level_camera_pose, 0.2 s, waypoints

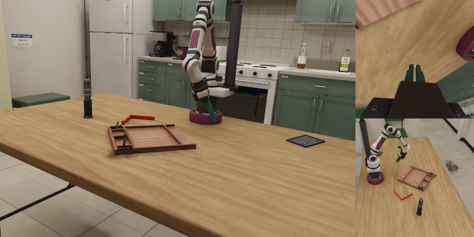R 167 308 1187, 46 87 18, 8 -24 97, 6. Camera 406, 1 26 96, 100 -5 0
R542577547546587518508476597006

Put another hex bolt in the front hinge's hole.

R528577547536592517516476596000
